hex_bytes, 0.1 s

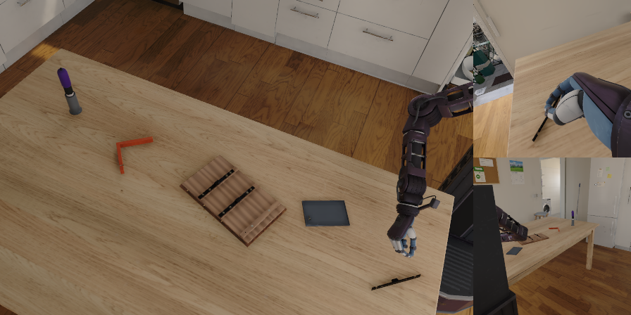R 570 1109 531, 40 62 -67, -88 7 -47, 0, tips 14 35 100, 16 44 100, 5 37 60, -8 33 53, -18 33 49. Base. Camera 1208, 4 79 62, 100 -6 0

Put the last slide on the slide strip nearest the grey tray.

80287186B7816F3856C138008008008008008008007FF810800800800800800800800800800
